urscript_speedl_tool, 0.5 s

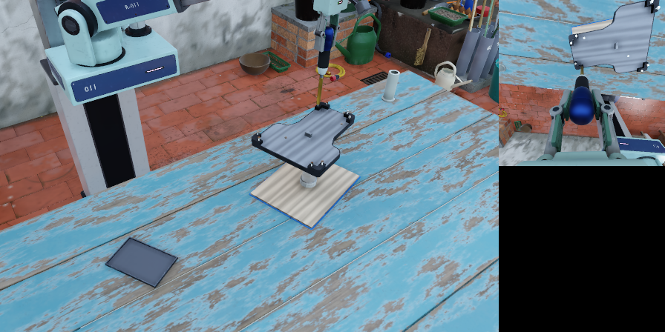R 195 484 1060, -2 100 2, -72 0 -69, 34. Base. Camera 878, 0 65 76, 100 0 0

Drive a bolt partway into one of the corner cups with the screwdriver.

speedl(in_tool([0.000, 0.000, 0.000, 0.00, 0.00, 0.00]), a=5)
rq_move(255)
set_base([0.000, 0.000, 0.000])
